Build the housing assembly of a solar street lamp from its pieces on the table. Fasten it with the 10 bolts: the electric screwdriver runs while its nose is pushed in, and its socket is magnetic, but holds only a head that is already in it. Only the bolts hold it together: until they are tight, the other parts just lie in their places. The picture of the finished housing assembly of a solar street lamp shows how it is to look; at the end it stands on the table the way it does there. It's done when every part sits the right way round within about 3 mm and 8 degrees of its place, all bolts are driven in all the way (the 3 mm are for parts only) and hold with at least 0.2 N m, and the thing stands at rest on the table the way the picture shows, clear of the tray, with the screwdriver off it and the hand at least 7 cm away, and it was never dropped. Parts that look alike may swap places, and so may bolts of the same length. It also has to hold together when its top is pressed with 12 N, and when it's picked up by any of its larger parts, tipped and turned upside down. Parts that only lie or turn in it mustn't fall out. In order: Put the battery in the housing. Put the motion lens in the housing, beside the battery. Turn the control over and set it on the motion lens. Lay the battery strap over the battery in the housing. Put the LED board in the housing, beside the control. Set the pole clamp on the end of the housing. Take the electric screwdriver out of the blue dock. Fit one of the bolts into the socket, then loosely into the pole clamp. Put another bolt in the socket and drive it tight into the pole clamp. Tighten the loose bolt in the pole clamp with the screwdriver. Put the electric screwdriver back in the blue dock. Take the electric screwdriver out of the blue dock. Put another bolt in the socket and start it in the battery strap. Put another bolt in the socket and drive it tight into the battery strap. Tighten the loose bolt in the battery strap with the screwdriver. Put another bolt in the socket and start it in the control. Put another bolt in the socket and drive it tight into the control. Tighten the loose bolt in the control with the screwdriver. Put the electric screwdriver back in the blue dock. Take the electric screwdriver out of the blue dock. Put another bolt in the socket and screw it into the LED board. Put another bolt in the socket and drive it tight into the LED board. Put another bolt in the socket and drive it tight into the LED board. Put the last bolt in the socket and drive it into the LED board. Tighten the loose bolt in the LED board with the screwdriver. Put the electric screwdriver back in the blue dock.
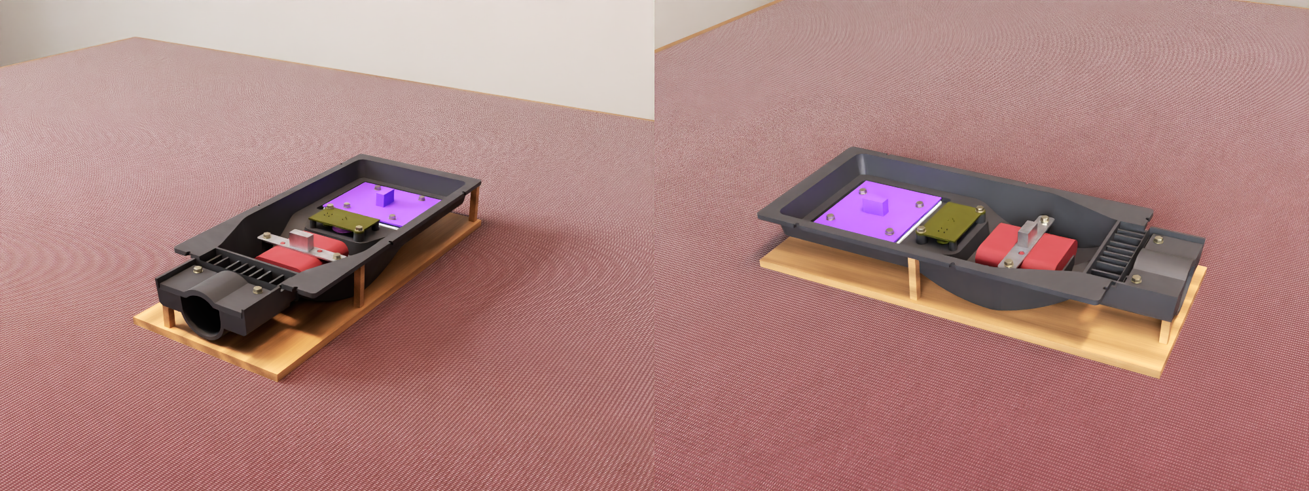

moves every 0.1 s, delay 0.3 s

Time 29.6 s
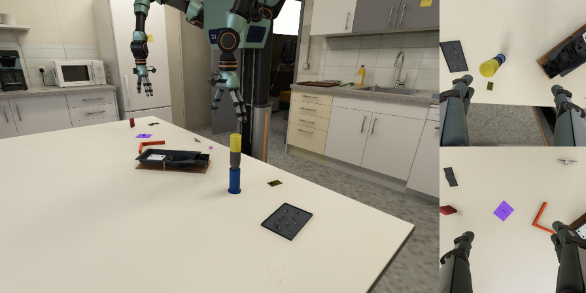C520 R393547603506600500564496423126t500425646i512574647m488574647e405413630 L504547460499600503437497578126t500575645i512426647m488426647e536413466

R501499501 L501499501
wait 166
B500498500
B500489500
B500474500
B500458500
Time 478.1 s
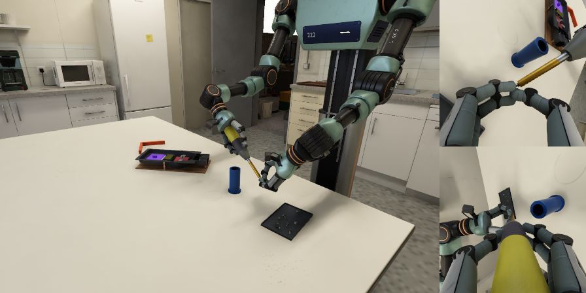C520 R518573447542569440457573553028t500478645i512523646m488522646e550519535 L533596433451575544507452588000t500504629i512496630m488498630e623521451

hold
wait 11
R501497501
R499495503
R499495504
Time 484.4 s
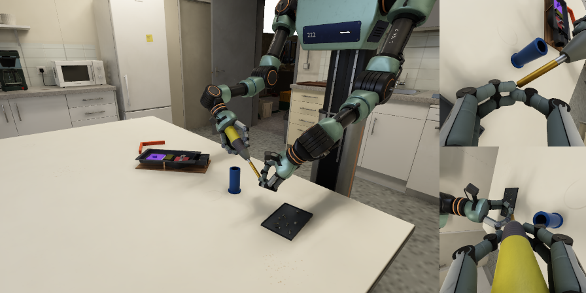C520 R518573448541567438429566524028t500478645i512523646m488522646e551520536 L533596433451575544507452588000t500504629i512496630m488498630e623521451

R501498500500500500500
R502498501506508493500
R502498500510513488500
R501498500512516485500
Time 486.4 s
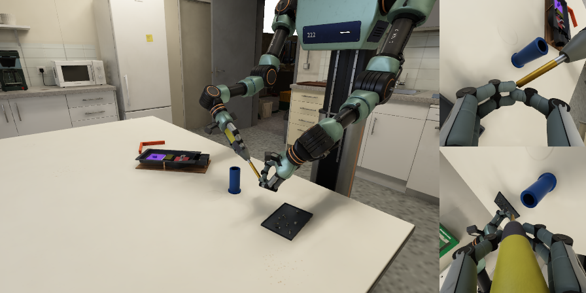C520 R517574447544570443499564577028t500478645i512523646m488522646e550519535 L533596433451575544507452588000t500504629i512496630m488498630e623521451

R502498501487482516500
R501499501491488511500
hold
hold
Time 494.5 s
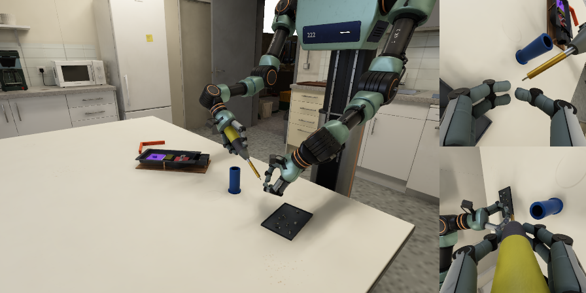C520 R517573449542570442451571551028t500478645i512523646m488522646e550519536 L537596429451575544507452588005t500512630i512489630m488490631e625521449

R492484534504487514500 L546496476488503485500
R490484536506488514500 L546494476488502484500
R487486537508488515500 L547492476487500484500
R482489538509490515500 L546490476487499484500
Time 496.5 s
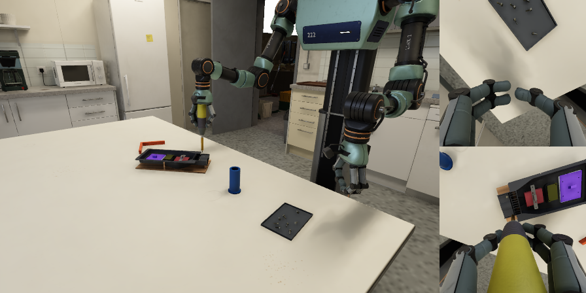C520 R481568504492600498406493534028t500477646i512523646m488521646e545521553 L586587401500600503493497600005t500512630i512489630m488490631e648527451

hold
hold
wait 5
R502499499
R502501498
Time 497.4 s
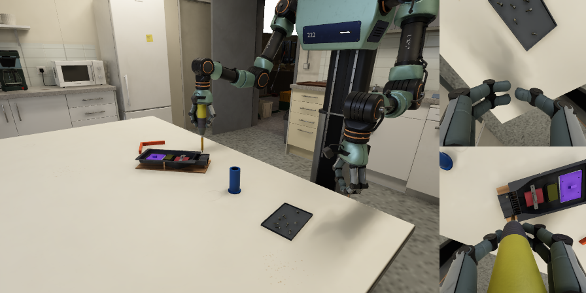C520 R481568504492600498406493534028t500477646i512523646m488521646e545521553 L586587401500600503493497600005t500512630i512489630m488490631e648527451

R502502497
R502502498t500524490
R503502499
R502502501
hold
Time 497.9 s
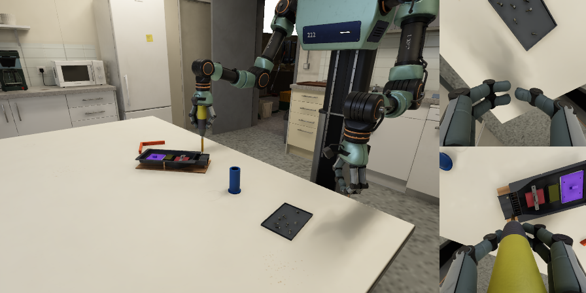C520 R481569503492600498406493534028t500477646i512523646m488521646e545521552 L586587401500600503493497600005t500512630i512489630m488490631e648527451

R501500501
R502500501
R502500501
hold
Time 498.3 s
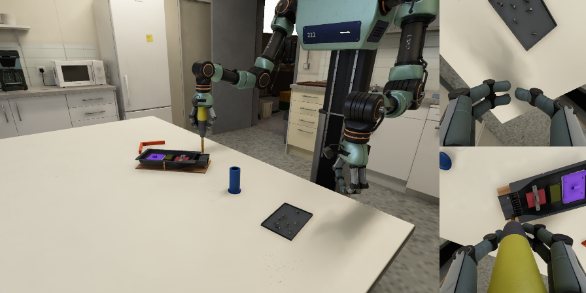C520 R481571503492600498406493534028t500477646i512523646m488521646e546522552 L586587401500600503493497600005t500512630i512489630m488490631e648527451

R501500501
R502501501
R501498501
hold
hold
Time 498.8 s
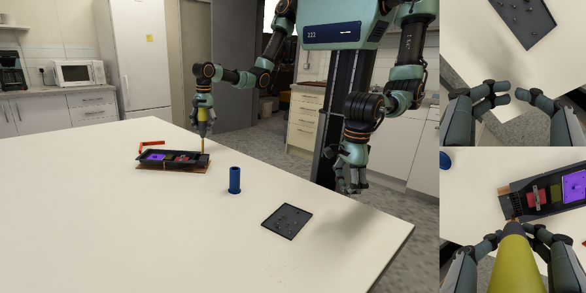C520 R481571503492600498406493534028t500477646i512523646m488521646e546522552 L586587401500600503493497600005t500512630i512489630m488490631e648527451

hold
hold
hold
hold
hold
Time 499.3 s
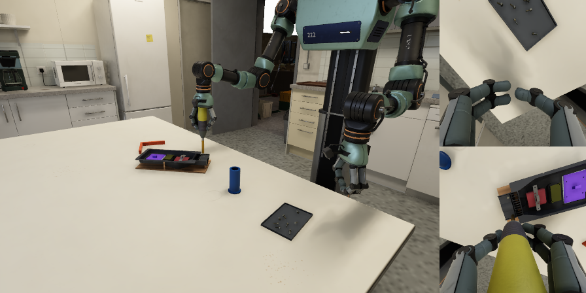C520 R481571503492600498406493534028t500477646i512523646m488521646e546522552 L586587401500600503493497600005t500512630i512489630m488490631e648527451

R501498500
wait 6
R501497501
R501495501
hold
hold
hold
hold
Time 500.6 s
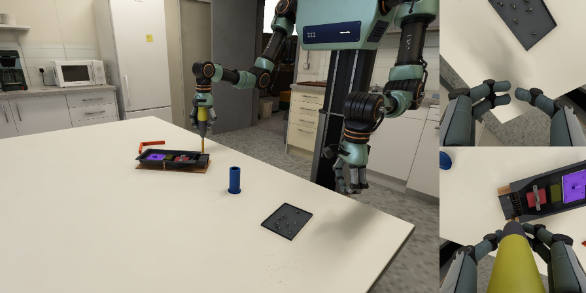C520 R481571503492600498406493534028t500477646i512523646m488521646e546522552 L586587401500600503493497600005t500512630i512489630m488490631e648527451

hold
hold
hold
Rm500482494
Ri500480493
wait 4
R502498500
hold
hold
R501500501
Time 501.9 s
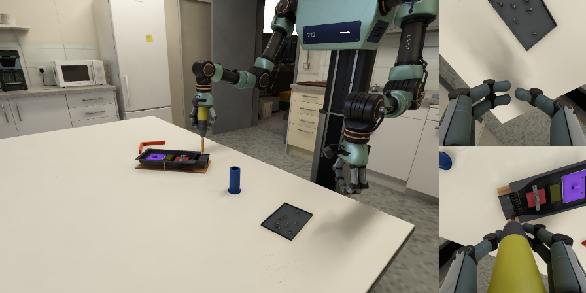C520 R481570503492600498406493534028t500477646i512523646m488521646e546522552 L586587401500600503493497600005t500512630i512489630m488490631e648527451

hold
R501501501
R500500500
R501498501
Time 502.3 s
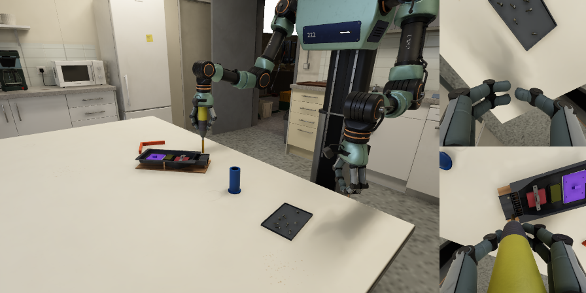C520 R482571503492600498406493534028t500477646i512523646m488521646e546522552 L586587401500600503493497600005t500512630i512489630m488490631e648527451

hold
R501498501
hold
hold
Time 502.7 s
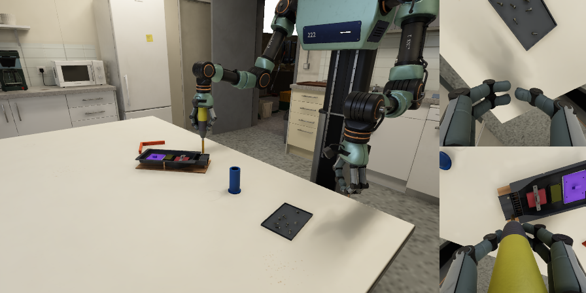C520 R482571503492600498406493534028t500477646i512523646m488521646e546522552 L586587401500600503493497600005t500512630i512489630m488490631e648527451

R501498500
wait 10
R501497501
R501496501
hold
R501496501
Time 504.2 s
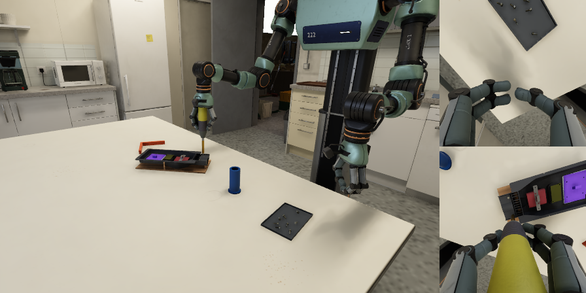C520 R482571503492600498406493534028t500477646i512523646m488521646e546522552 L586587401500600503493497600005t500512630i512489630m488490631e648527451

hold
hold
R501498500
hold
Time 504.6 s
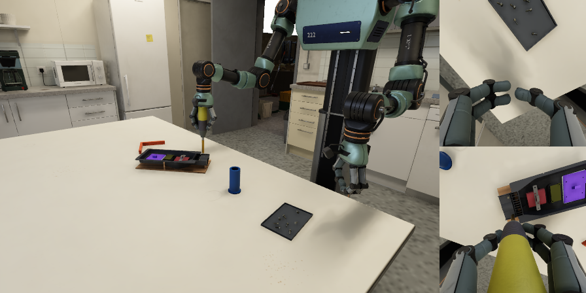C520 R481570503492600498406493534028t500477646i512523646m488521646e546522552 L586587401500600503493497600005t500512630i512489630m488490631e648527451

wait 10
R500498501
R500499501
R500500501
R501500501
R501500500
hold
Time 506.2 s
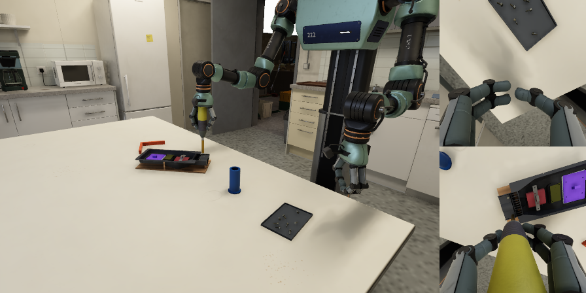C520 R481571503492600498406493534028t500477646i512523646m488521646e546522552 L586587401500600503493497600005t500512630i512489630m488490631e648527451

R501498501
R501498501
hold
hold
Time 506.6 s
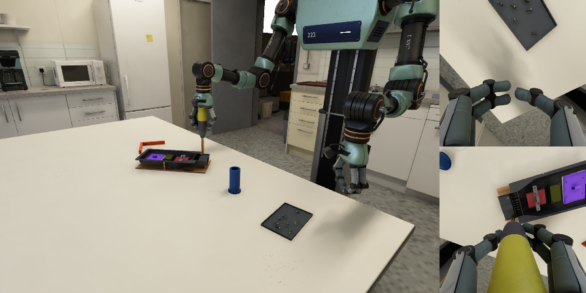C520 R481571503492600498406493534028t500477646i512523646m488521646e546522552 L586587401500600503493497600005t500512630i512489630m488490631e648527451

hold
hold
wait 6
Rt500525489
hold
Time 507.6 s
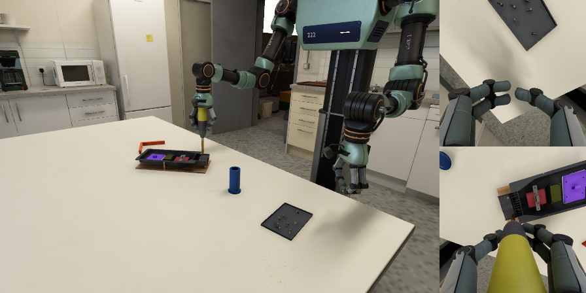C520 R481571503492600498406493534028t500477646i512523646m488521646e546522552 L586587401500600503493497600005t500512630i512489630m488490631e648527451

hold
R501497500
R501496500
R501495500
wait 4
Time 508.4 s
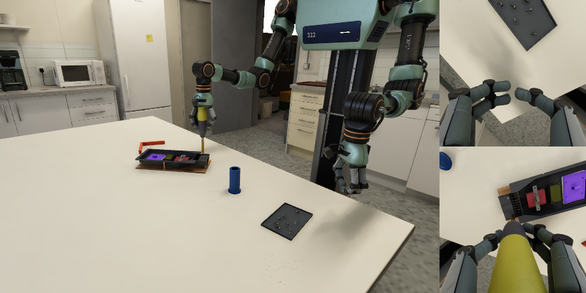C520 R481570503492600498406493534028t500477646i512523646m488521646e546522552 L586587401500600503493497600005t500512630i512489630m488490631e648527451

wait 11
R501499500
R501500500
R501500500
R501500501
hold
R501500501
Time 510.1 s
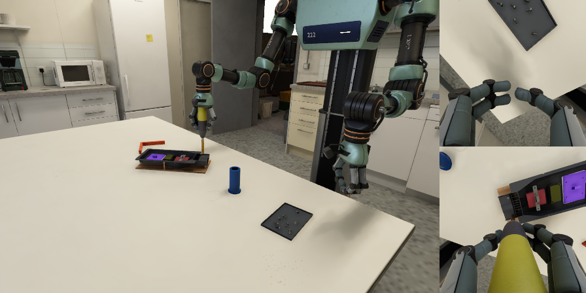C520 R481571503492600498406493534028t500477646i512523646m488521646e546522552 L586587401500600503493497600005t500512630i512489630m488490631e648527451

R501498500
hold
hold
hold
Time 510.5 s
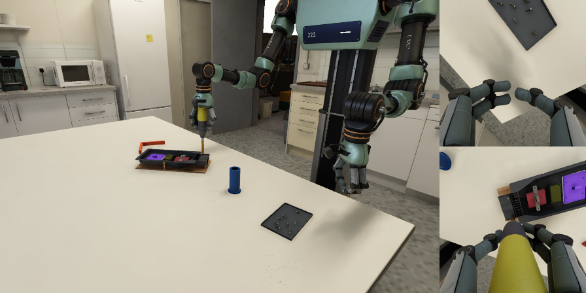C520 R481571503492600498406493534028t500478645i512523646m488522646e546522552 L586587401500600503493497600005t500512630i512489630m488490631e648527451

R501498501
hold
hold
hold
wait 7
